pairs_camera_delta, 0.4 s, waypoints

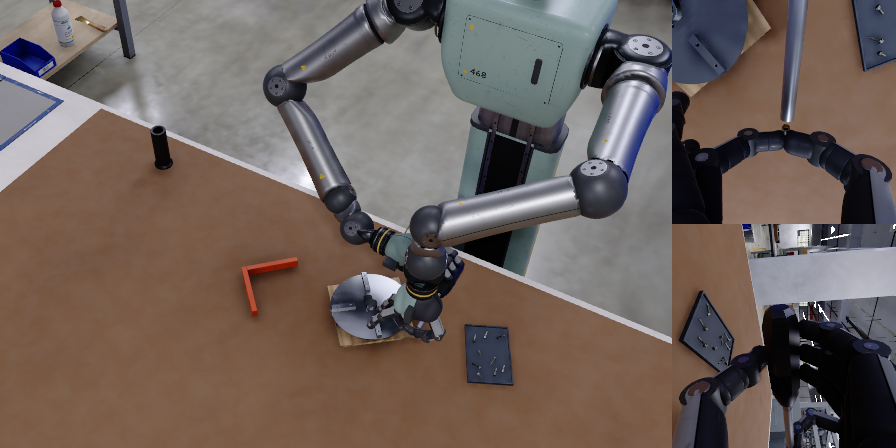R 241 106 1748, 83 42 -37, 3 -69 -73, 23, tips 0 -21 145, 23 19 146, 0 19 146, -23 19 147. L 156 222 1643, -3 68 73, 86 39 -33, 0, tips 0 8 129, 23 -85 141, 0 -6 130, -23 -85 141. Base. Camera 1477, 2 -68 -73

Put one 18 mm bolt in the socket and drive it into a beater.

R: position x=+0 y=+0 z=+0 rotation rx=-0.1 ry=+0.0 rz=+0.0 grip=-15 thumb thumb_x=+0 thumb_y=+26 thumb_z=-11 index index_x=+0 index_y=-15 index_z=-6 middle middle_x=+0 middle_y=-13 middle_z=-4 ring ring_x=+0 ring_y=-15 ring_z=-5 | L: position x=+5 y=-6 z=+5 rotation rx=+0.1 ry=+0.1 rz=+0.0 thumb thumb_x=+0 thumb_y=-3 thumb_z=-1 index index_x=+0 index_y=+0 index_z=+0 middle middle_x=+0 middle_y=+4 middle_z=-2 ring ring_x=+0 ring_y=+0 ring_z=+0 | base forward=+0 left=+0 turn_left=+0.0
